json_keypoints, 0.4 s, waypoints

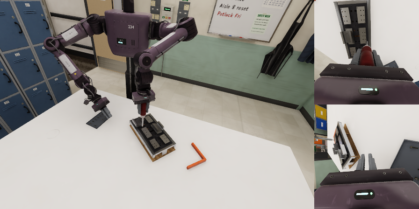R 454 -55 81, 39 66 -64, 9 -72 -69, 10. L 537 185 235, 0 0 -100, 49 -87 0, 33. Base. Camera 1137 272 753, -79 -2 -61, -9 99 9
{"right": {"points": [407.2, -134.5, 157.4, 452.6, -44.2, 91.0, 455.4, -66.1, 70.1]}, "left": {"points": [536.8, 185.2, 355.4, 550.3, 162.0, 235.5, 524.3, 208.4, 235.3]}, "base": [0.0, 0.0, 0.000]}

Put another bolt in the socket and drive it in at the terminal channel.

{"right": {"points": [413.3, -145.3, 166.8, 454.9, -76.4, 76.5, 439.9, -96.5, 59.4]}, "left": {"points": [557.2, 244.0, 342.0, 563.8, 223.0, 222.0, 552.5, 264.9, 221.9]}, "base": [-0.1, -0.2, 0.000]}
